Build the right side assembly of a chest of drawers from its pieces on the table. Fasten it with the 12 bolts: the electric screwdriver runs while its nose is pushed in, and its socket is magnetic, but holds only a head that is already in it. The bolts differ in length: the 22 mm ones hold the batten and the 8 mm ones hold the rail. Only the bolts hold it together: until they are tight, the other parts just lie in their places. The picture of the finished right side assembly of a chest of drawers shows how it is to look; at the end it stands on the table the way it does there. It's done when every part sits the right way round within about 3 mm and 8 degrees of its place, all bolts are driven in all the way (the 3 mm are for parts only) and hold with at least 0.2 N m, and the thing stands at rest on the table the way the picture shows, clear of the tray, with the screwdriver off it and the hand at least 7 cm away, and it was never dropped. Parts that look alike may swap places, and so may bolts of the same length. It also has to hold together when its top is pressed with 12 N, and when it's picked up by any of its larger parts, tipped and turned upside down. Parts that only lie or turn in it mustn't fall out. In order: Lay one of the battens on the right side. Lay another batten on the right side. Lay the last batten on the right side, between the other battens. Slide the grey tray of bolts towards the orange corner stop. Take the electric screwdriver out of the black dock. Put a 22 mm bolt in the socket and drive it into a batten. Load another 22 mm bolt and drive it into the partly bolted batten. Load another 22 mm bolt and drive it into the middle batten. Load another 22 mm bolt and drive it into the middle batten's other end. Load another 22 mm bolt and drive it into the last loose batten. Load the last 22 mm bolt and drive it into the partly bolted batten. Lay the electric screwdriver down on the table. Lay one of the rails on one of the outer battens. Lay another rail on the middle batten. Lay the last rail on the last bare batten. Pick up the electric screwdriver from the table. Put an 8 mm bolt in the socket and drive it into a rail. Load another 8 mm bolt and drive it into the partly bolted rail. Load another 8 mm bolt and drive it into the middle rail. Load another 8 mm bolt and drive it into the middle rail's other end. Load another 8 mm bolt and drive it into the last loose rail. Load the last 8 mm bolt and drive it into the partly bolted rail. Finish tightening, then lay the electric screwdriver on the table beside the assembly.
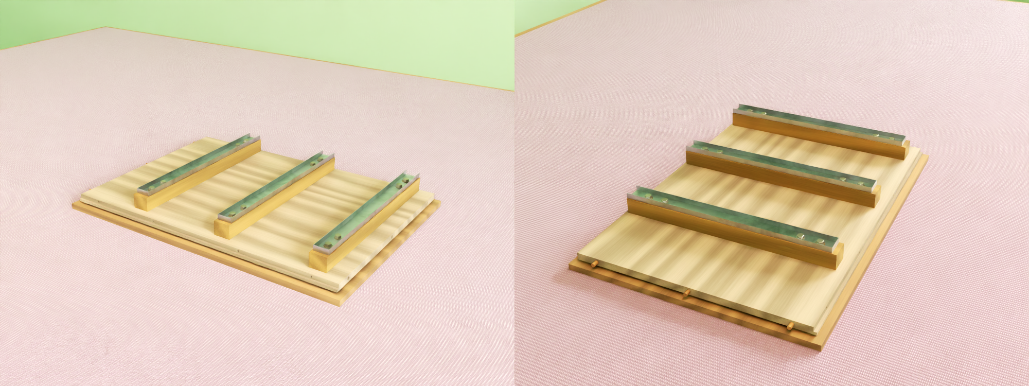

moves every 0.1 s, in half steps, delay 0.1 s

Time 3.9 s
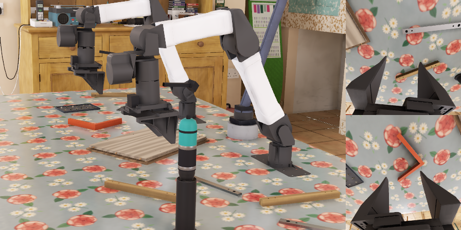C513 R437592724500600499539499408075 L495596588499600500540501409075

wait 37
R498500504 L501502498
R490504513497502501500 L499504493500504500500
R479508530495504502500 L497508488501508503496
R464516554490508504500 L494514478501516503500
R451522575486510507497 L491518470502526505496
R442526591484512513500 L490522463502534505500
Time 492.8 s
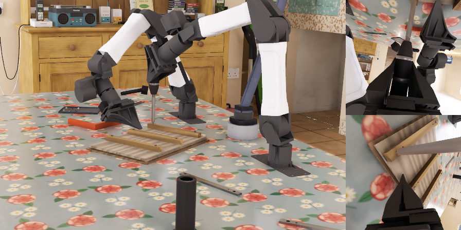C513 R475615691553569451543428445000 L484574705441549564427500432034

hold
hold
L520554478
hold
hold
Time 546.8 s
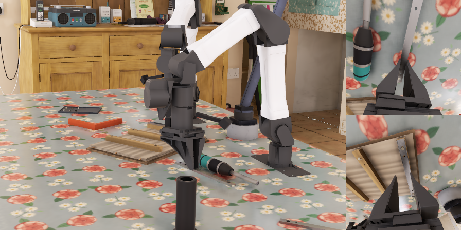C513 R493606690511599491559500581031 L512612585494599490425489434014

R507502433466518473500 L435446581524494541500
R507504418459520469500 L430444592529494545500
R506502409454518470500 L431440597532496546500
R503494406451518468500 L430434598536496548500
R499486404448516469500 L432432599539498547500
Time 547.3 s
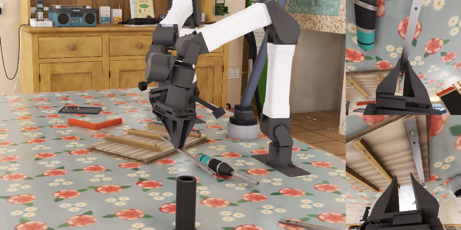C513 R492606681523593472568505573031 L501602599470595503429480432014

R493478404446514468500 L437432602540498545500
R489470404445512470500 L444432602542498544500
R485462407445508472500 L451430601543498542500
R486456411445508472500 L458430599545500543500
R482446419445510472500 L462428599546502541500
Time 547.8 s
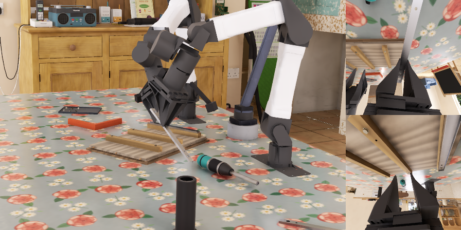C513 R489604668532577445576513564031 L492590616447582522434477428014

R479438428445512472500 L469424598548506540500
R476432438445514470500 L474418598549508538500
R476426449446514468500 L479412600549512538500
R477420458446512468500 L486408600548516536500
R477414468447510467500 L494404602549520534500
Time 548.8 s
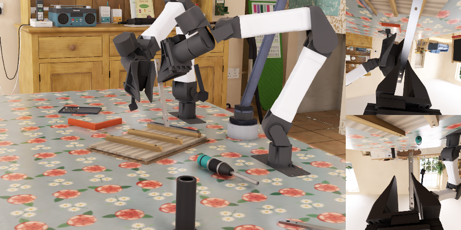C513 R479584658537524410591512540035 L491563649432535564428487432014

R548414555453474472504 L540420589539536530500
R568432566462470477500 L543424577536536528500
R576448567470468483500 L541432563530532526500
R565456556477472492500 L532446546524526521500
R548462540 L523460532
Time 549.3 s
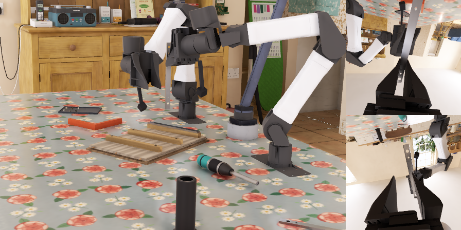C513 R486577668548498412588503547039 L499553663443512581418489444014

hold
R516480513
hold
hold
hold
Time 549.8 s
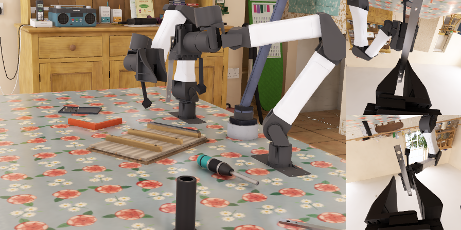C513 R490573672553493416585506553039 L501550665447506584416488448014

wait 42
R504498502
R506496496
R509492489
R515490476499500502500
R519490465499500502495
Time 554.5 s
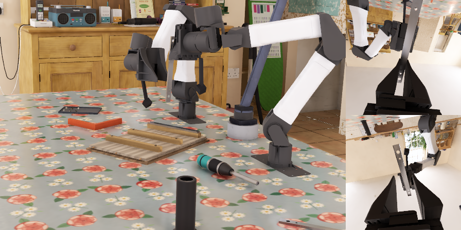C513 R492572671555493417584507554039 L501550666447506584416488448014

R521494457
R517500455500504500496
R510502461
R505504467503506499500
hold
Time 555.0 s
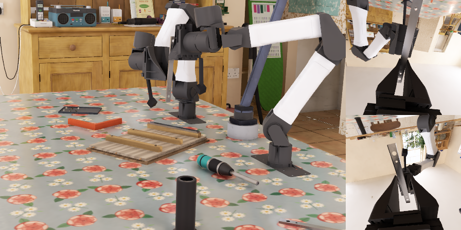C513 R497571665557493418582509556030 L501550666447506584416488448014

hold
hold
hold
R496502494
hold
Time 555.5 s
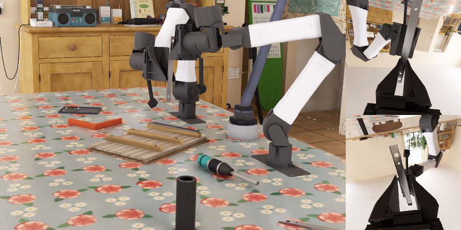C513 R497571663555493417583508555030 L501550666447506584416488448014

hold
R498502495
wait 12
R494502498
R492500499
R489500500
hold
hold
R497502501
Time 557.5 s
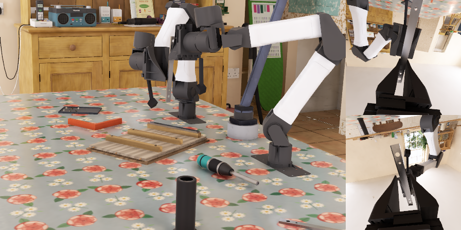C513 R496571662554493416584508554030 L501550666447506584416488448014

hold
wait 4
R500502500500498500469
hold
hold
hold
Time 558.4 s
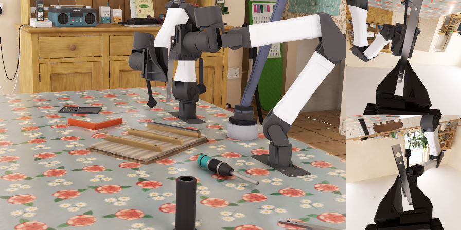C513 R496571663555493416584508554014 L500550665446506584416487447014

hold
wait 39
L505494504502504501526
hold
hold
hold
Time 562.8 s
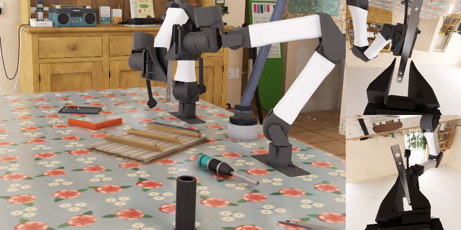C513 R495571663555493417584508554013 L501550666447506585416488448040

L503496499
R503498499 L507498490500500500500
R504498500 L512502477497498501500
L519502460
R501500498500500500500 L519508445494496499504
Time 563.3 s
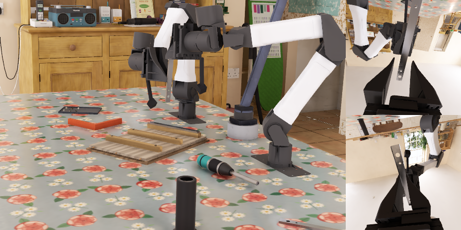C513 R496571663555493417583508555013 L501549663446505584416487447040

R498498495502500501500 L506516429491490496500
R498496490506502502500 L485524418488482493500
R495498485510504507500 L459532402482472490500
R496502483518504510500 L440538390481466490500
R498512480527508514500 L433546382477462488500
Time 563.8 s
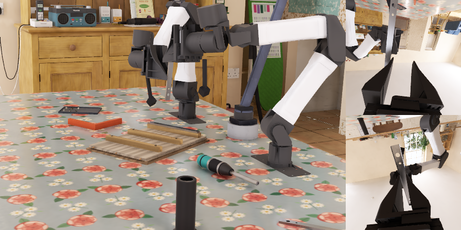C513 R496569661556495417583510555013 L498551648435510576424485437044

R499524478537510516500 L435548377475458487500
R497540471542514518500 L446544373473458486500
R493558465547516522500 L457542366472458484505
R491568464548518525500 L468546360471458481500
R490572463546518530500 L475554359472460479500
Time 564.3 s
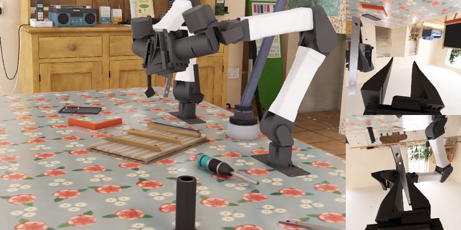C513 R496567654552512415584512553013 L486557625420524555441480422049

R489570469542516533500 L486562359473462477500
R489566476541514537500 L494564361473464476500
R489562485540510539500 L503560360474466474500
R490558493539506541500 L511558361475468472500
R485560505539504541500 L522558362475470472500
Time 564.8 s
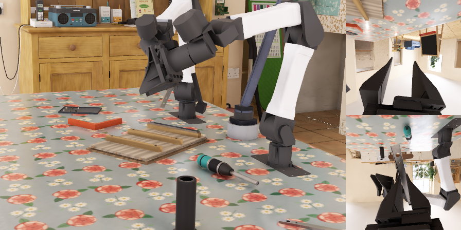C513 R497575646542538418584517551013 L482566599413540530458475413049

R481562514540502539500 L535562363477472468504
R476568527542502535500 L545564363477472466500
R470572535543500531500 L556564363480474465500
R466574544546500530500 L563564366481476464500
R466572549547496528500 L569564373483480464500
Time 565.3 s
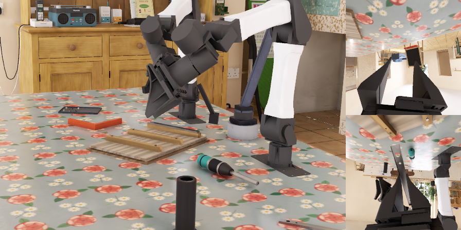C513 R494584647532561428580523555013 L487576572418556507471470409053

R468566554547494528500 L574562382485482463500
R471562557545492528500 L582560389488484462500
R473558558546490526500 L590560395490484461500
R475554559546488526500 L599562401491486459505
R473548558546486524500 L611562408493488460500
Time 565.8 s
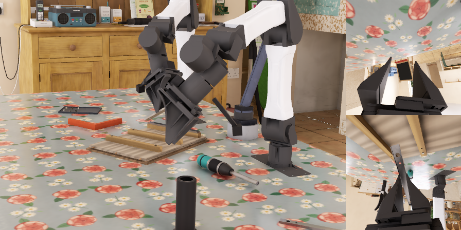C513 R490594653524581446575520563013 L499586549430571492478469408055

R474542561546484524500 L618558416496490459500
R475540563544482523500 L623554424499492461500
R477536564545480521500 L625552431502494460500
R477530564545478521500 L626554438506494461500
R478524562544478519500 L627556446508496460500
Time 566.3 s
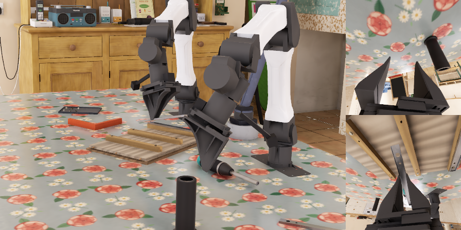C513 R486601661517593469568512573013 L520596532448584485481471406058

R479520560540478517500 L631556453510498461500
R478522558538480514500 L634554461512500462504
R477524549530484511500 L639552470516502463500
R475528539522488509500 L640550477517502466500
R477530527 L627542487517504470500
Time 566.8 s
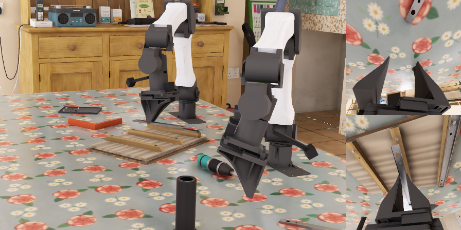C513 R482606669512599490559501580013 L543606521467594488482481404062

R480532517 L608534496517506475500
R483528508 L575524502514506482500
R487520499 L548516505510506487503
R490512493
L513504505504504495495
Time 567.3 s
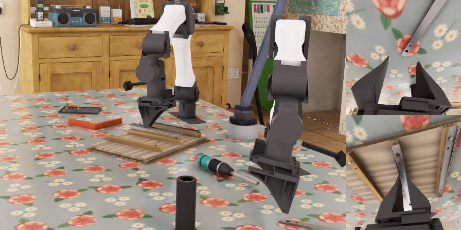C513 R480610673510599496558498582013 L560611519479598495480491402065

L506502502502504496500
hold
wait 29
R494506499
R491510501
hold
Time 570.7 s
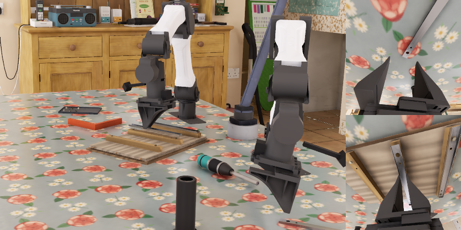C513 R480611672510599495557498582013 L561611519480598496479492402060

R491506501
hold
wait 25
R496502498
R496506498
R496508498
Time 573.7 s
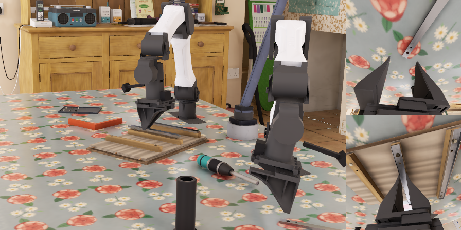C513 R479611673510599495557498582013 L561611519480598496479492402060

R496508498
R496508498
R496508498
R496508498
R494508498
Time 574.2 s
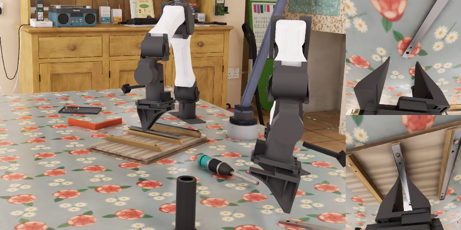C513 R479612673510599495557498582013 L561611519480598496479492402060

R494508498
R496512498
R496512498
hold
R496508498502498501500
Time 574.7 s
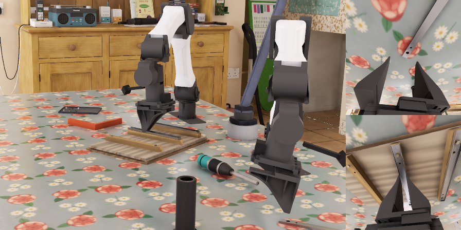C513 R479613673510599495557498582013 L561611519480598496479492402060

R498508499502494501500
R499506502502492501500
R499506502500490500500
hold
R497506501500494500500
R496508498502498501500
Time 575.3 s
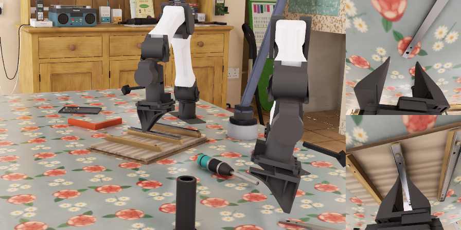C513 R479613673510599495556499583013 L561611519480598496479492402060

R497508497502502501500
R495508496502506501500
R493508495502510501500
hold
R495506496499506502500
R495506496499502502500
